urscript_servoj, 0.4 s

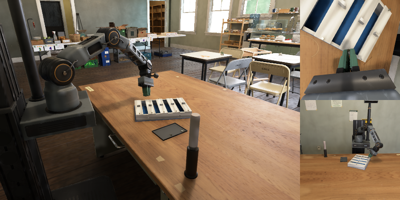R joints -27 62 70 -23 74 100, 535 162 77, -16 -51 -84, -84 -37 39, 5. Torso joints 510. Base. Camera 103 -921 514, 36 85 -38, 92 -39 -2
servoj([-0.4682, 1.0748, 1.2193, -0.4025, 1.2966, 1.7413])
rq_move(240)
set_torso([0.510])
set_base([0.000, 0.000, 0.0000])

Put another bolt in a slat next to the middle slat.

servoj([-0.4877, 1.1378, 1.1723, -0.4212, 1.3010, 1.7674])
rq_move(255)
set_base([0.000, 0.000, -0.0003])
